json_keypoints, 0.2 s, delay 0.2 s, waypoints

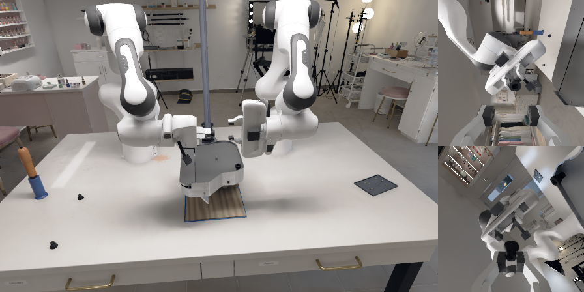R 478 -13 313, 0 100 -5, -68 -3 -73, 12. L 480 71 320, 0 -100 0, 0 0 -100, 44. Camera 1289 -27 695, -88 6 -47, 7 100 -2
{"right": {"points": [478.4, -133.1, 318.8, 489.4, -12.7, 324.9, 467.4, -13.8, 301.5]}, "left": {"points": [479.6, 190.6, 320.4, 479.6, 70.7, 288.1, 479.4, 70.5, 352.0]}}

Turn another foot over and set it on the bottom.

{"right": {"points": [479.0, -121.7, 317.7, 486.3, -1.7, 324.5, 472.1, -1.7, 310.4]}, "left": {"points": [480.0, 190.7, 320.7, 479.7, 70.9, 288.1, 479.4, 70.5, 352.0]}}
